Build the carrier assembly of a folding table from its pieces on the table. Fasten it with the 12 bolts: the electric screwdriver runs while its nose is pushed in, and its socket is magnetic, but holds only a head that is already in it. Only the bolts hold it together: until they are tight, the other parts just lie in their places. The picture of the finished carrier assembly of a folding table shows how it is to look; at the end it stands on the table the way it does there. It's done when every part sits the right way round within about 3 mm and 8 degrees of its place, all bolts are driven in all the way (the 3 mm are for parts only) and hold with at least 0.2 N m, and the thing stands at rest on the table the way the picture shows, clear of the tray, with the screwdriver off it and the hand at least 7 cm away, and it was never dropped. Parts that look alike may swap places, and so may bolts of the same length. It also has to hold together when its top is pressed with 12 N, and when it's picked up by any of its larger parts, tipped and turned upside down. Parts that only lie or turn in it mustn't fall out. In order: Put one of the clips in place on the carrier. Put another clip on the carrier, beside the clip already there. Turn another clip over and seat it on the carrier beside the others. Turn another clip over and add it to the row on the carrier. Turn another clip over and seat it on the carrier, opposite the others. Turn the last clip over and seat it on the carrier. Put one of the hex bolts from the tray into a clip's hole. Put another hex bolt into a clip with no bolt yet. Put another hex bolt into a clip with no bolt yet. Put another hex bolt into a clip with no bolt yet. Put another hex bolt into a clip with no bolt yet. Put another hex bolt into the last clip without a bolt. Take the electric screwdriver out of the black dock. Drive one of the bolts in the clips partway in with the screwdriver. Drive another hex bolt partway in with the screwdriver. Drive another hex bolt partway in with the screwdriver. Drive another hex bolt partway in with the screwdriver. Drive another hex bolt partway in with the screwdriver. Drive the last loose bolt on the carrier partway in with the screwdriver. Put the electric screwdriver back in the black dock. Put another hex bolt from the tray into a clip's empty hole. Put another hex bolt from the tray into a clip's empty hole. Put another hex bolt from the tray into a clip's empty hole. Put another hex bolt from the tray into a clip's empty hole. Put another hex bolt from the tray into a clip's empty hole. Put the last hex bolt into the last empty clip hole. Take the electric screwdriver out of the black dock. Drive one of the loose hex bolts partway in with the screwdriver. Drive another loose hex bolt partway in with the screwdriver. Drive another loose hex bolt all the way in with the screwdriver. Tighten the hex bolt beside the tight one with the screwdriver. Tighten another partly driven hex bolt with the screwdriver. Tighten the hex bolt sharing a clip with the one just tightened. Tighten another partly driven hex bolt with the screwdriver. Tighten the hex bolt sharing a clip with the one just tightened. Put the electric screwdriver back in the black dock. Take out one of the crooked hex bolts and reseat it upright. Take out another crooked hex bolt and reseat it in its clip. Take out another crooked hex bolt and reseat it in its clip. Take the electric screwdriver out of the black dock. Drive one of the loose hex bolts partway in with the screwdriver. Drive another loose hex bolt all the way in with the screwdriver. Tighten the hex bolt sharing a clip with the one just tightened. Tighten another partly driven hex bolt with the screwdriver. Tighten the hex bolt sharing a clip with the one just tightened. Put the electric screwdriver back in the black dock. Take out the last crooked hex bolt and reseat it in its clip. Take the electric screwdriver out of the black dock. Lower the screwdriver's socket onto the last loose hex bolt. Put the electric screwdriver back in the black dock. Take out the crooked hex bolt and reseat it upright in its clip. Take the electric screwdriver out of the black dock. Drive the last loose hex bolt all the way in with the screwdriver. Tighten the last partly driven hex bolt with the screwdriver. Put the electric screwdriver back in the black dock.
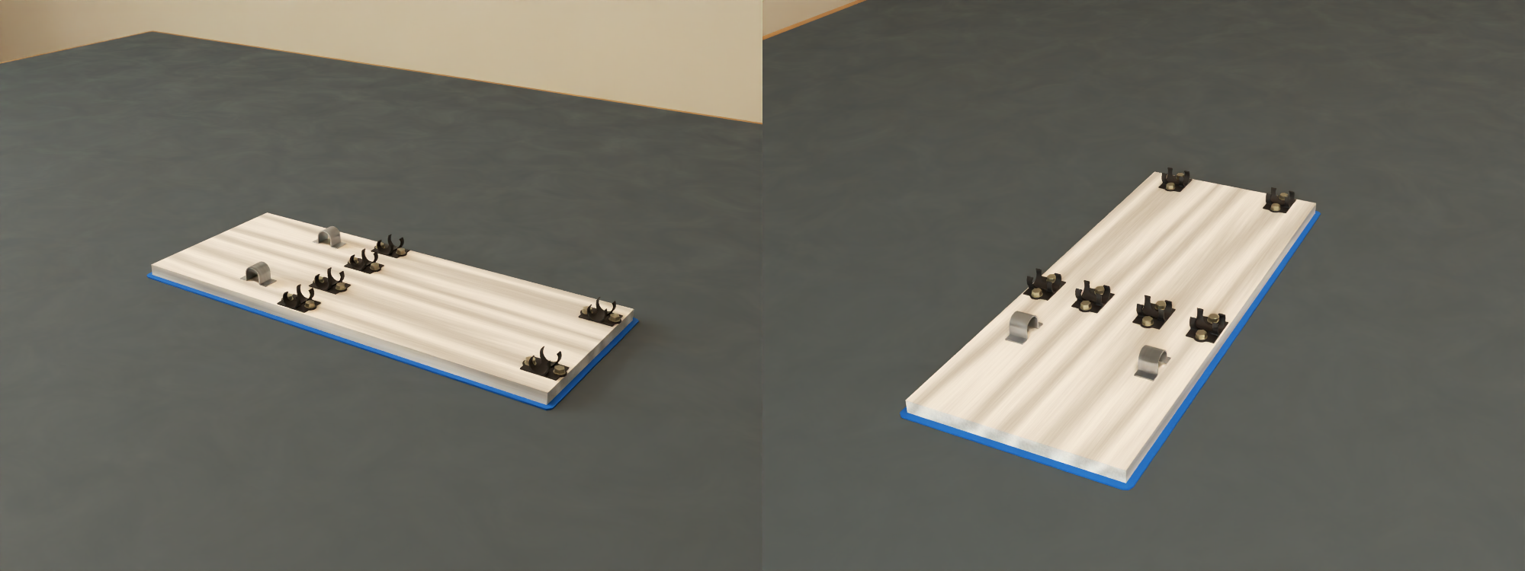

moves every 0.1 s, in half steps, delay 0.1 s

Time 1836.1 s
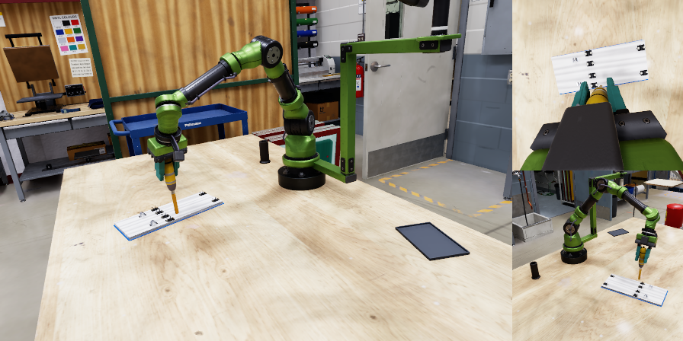C520 R427583488474590534577498563034e505502505

hold
R500498500
hold
hold
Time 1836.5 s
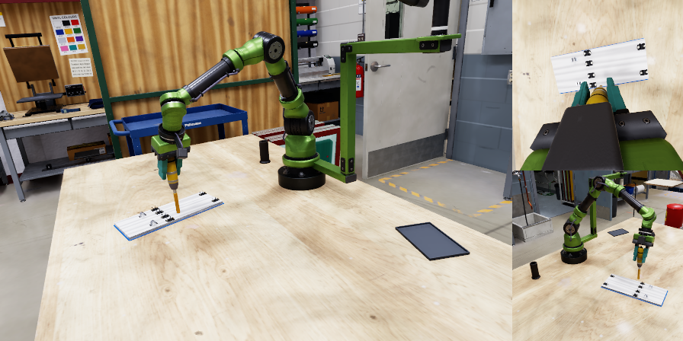C520 R427583489473591533577500563034e506502505

Re507502493
hold
hold
hold
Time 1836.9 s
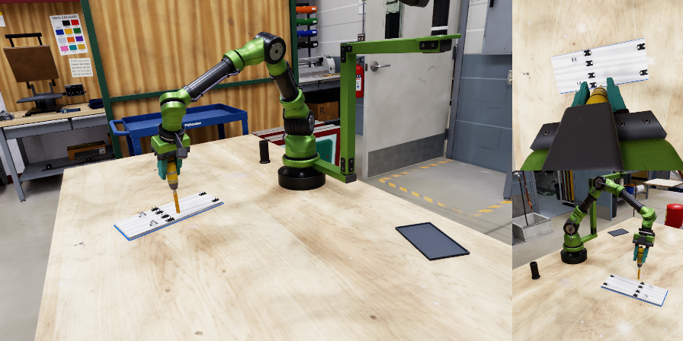C520 R427583489473591533577500564034e506502504

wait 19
R497500500
R496500498
R496500498500498500500
R494500499
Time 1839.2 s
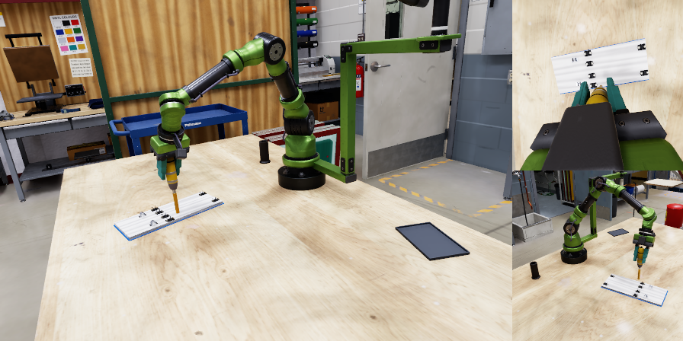C520 R427584488473591533577500564034e506503504

R494502499
R493502497
R493500497
R494500499
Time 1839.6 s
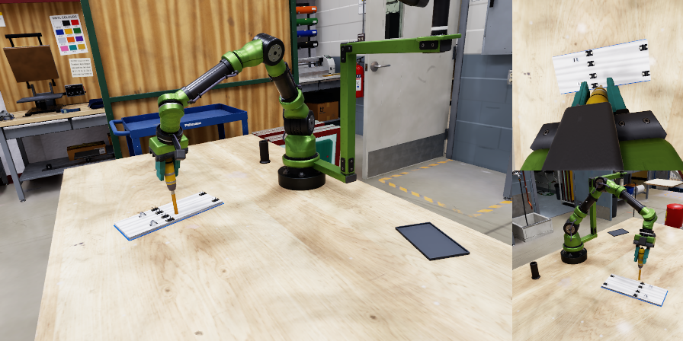C520 R426584488473591533577500564034e505503503

R496500498500498500500
R495500496
R495500496
R494502499
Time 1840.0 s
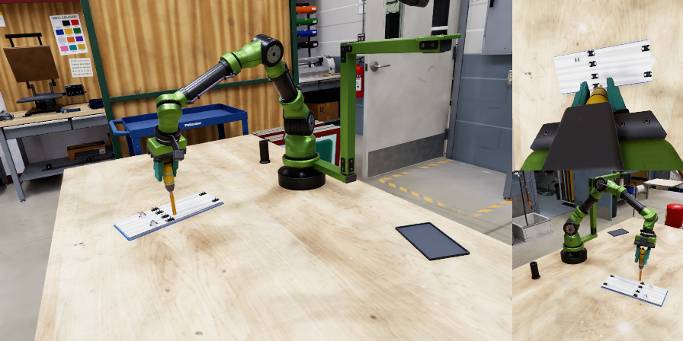C520 R424584488473591533576500565034e504504503

R494500499
R496500498500498500500
R496500498
R494502499
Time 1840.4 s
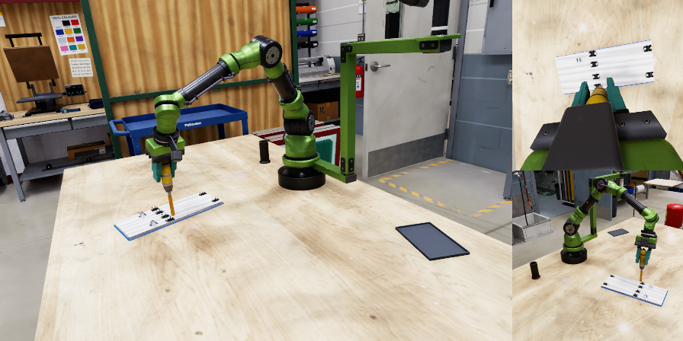C520 R423585487472591532576500565034e503505503

R496504498
R499504498
R500504500
R500504500
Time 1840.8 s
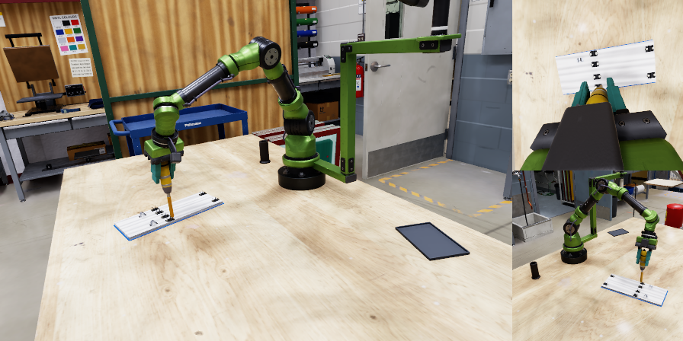C520 R423586487472591532576500565034e503505502

R500504500
R500504500
R501506502
R500508500
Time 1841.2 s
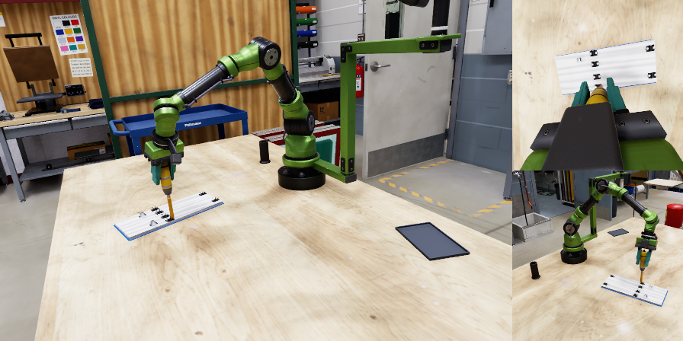C520 R423586487473591532576500565034e503505502

R500508500
R500506500
hold
hold
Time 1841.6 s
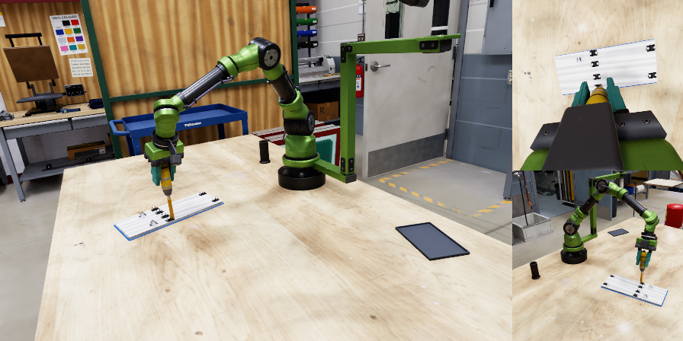C520 R423587487473591532576499566034e502506502

hold
R501502502
hold
R500502500
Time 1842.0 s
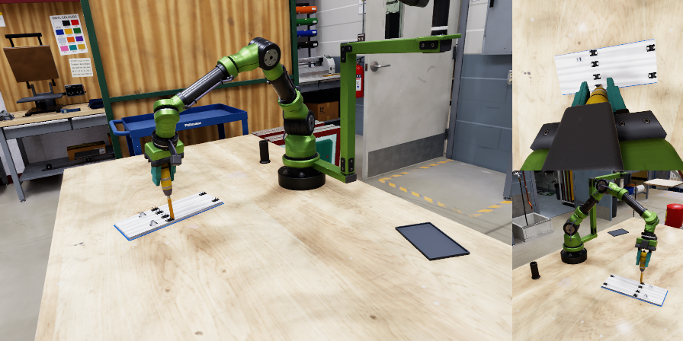C520 R423587487473591532576500566034e503505502

hold
hold
hold
hold
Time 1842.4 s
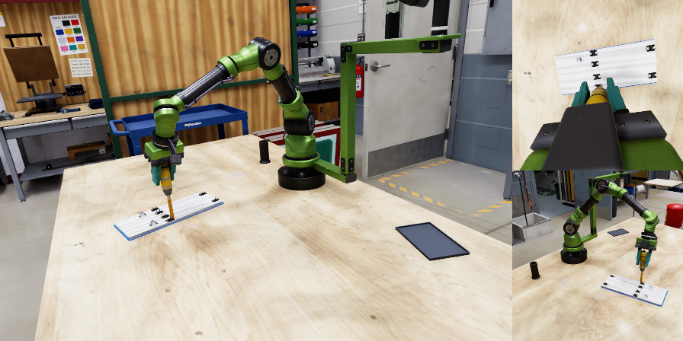C520 R423587487473591532576499566034e502506502

hold
hold
hold
hold
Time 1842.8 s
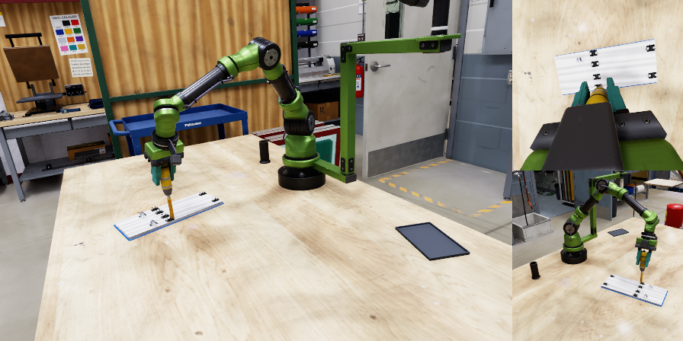C520 R423587487473591532576499566034e502506502

hold
hold
hold
hold
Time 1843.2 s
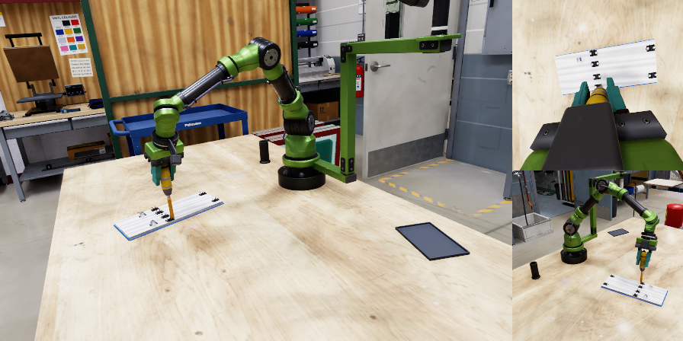C520 R423587487473591532576499566034e502506502

R501506502
hold
R500508500
R500510500
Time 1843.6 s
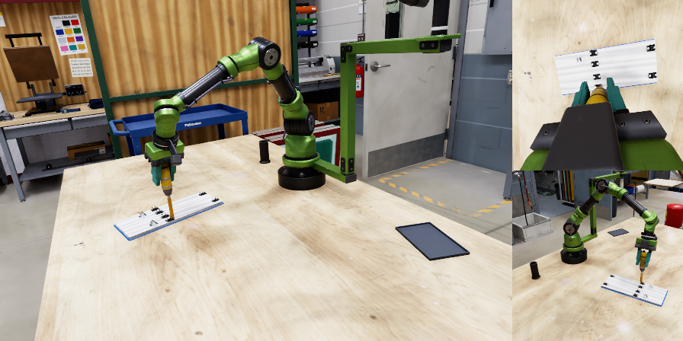C520 R423587487473591532576500566034e502506502

hold
hold
hold
hold
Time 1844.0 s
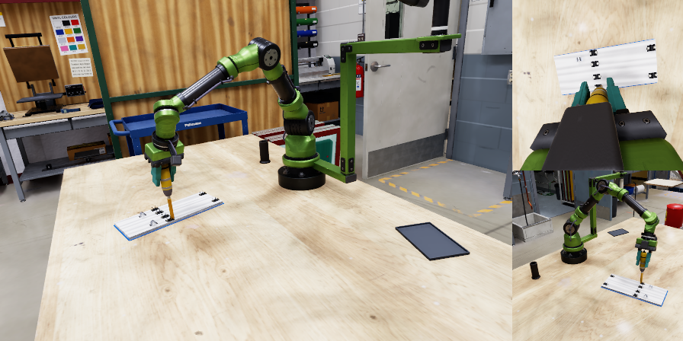C520 R423588487473591532575499566034e502506502

hold
R500508500
hold
hold
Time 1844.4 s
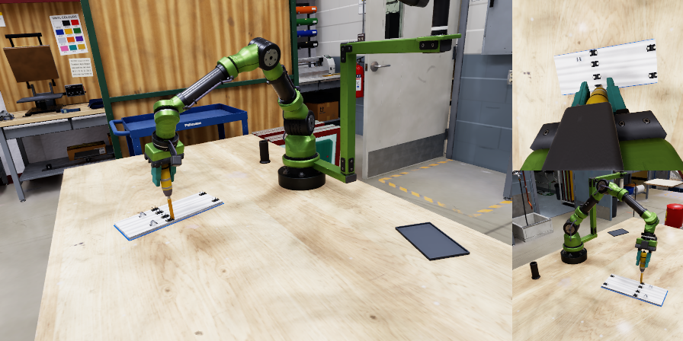C520 R423588487473591532575499566034e502506502

hold
R501508502
hold
hold
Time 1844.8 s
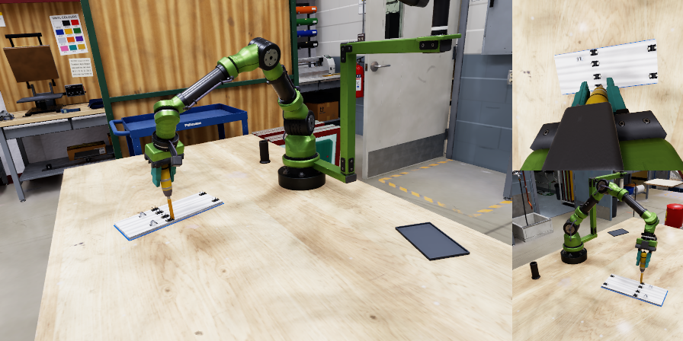C520 R423588487472591532575500566033e502506502

hold
hold
R501508502
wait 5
R501506502
R501502502
R501500502
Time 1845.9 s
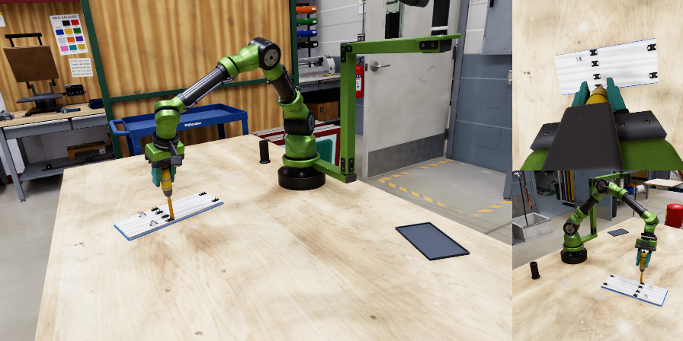C520 R423588487472591532575500566033e503506502

R501500502
hold
hold
hold
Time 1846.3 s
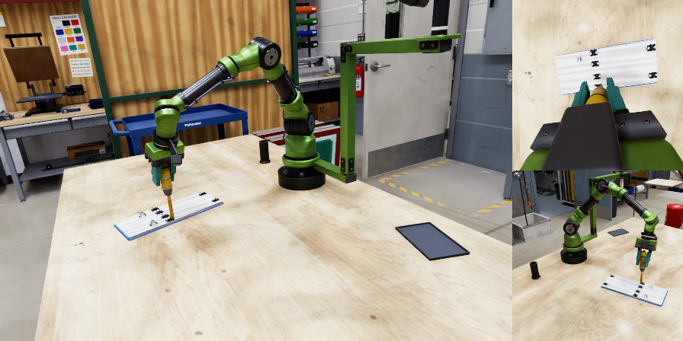C520 R423587487472591532575500566033e503505502

hold
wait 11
R501506502
R501510502
hold
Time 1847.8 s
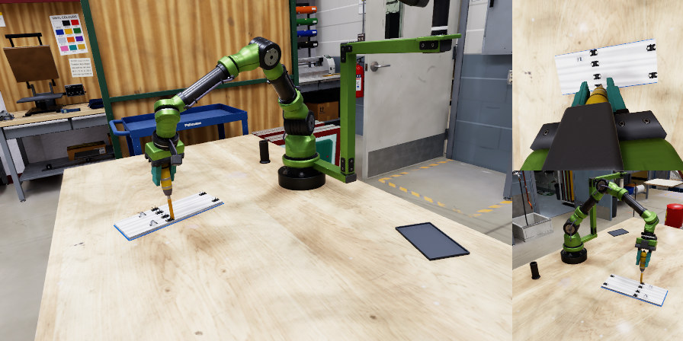C520 R423587487472591532575500566033e503506502

R500508500
R501508502
hold
R501508502
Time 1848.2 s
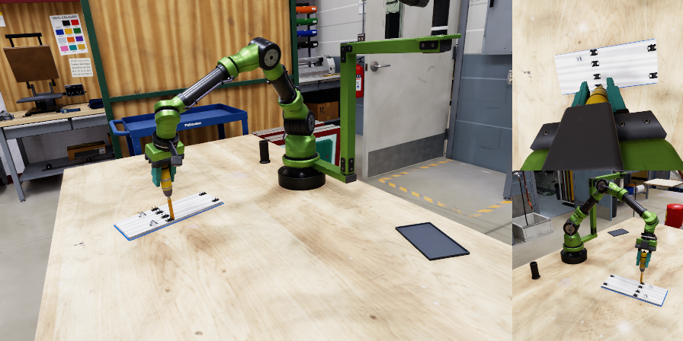C520 R423588487472591532575500566033e503506502

hold
hold
R501508502
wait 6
R501504502
R501500502
R501500502
hold
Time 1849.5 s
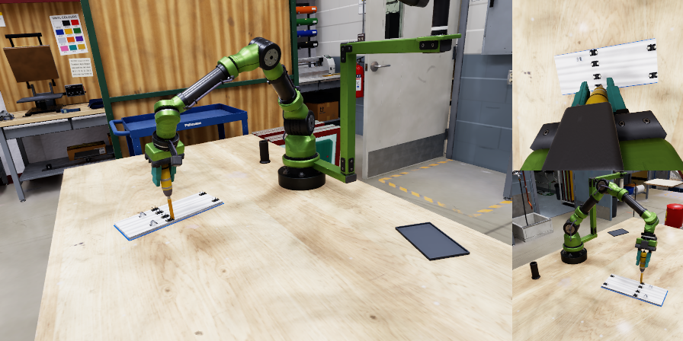C520 R423587487472591532575500566033e503505502

R501502502
hold
hold
hold
hold
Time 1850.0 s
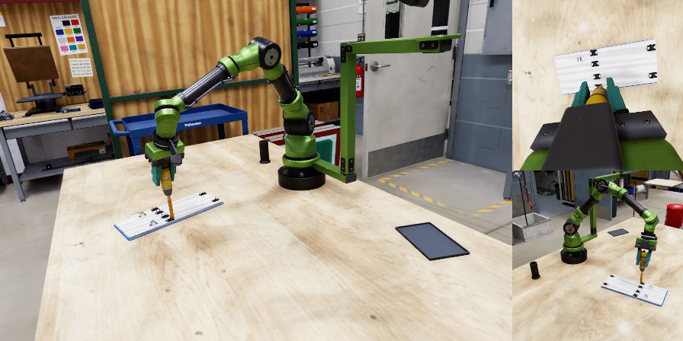C520 R423587487472591532575500566033e503505502

hold
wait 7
R500504500
R500506500
R501508502
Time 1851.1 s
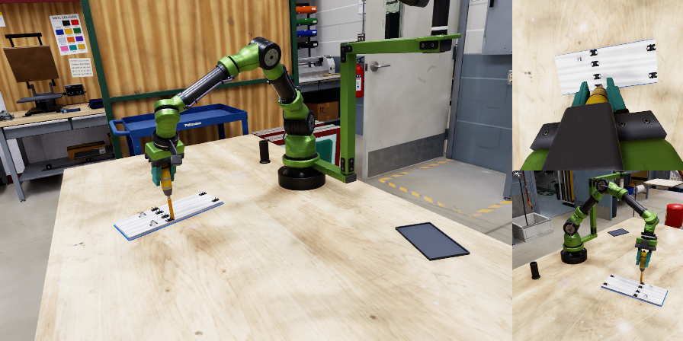C520 R423587487472591532575500566033e503506502

R501510502
hold
hold
R501508502
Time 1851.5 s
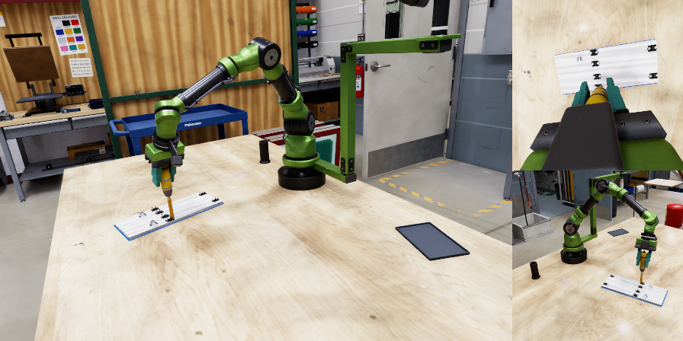C520 R423588487472591532575500566033e503506502

hold
hold
hold
R501508502
hold
R501510502
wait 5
R501506502
R501502502
